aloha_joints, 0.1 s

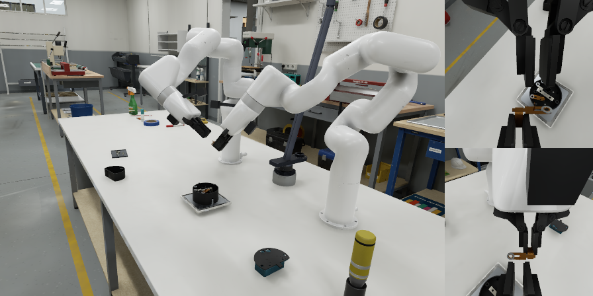R joints 37 9 -15 108 55 83 52, 423 23 1048, -43 67 -60, 77 62 14, 9. L joints 30 -36 6 158 15 23 148, 393 96 1020, 44 -37 -82, -78 -61 -15, 8. Camera 909 894 1305, -52 -80 -30, -84 54 3
[0.517, -0.621, 0.097, 2.752, 0.267, 0.404, 2.588, 0.08, 0.645, 0.154, -0.267, 1.889, 0.952, 1.453, 0.904, 0.11]

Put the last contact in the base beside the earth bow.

[0.517, -0.621, 0.097, 2.752, 0.267, 0.404, 2.588, 0.00, 0.660, 0.162, -0.253, 1.909, 0.965, 1.416, 0.899, 0.11]
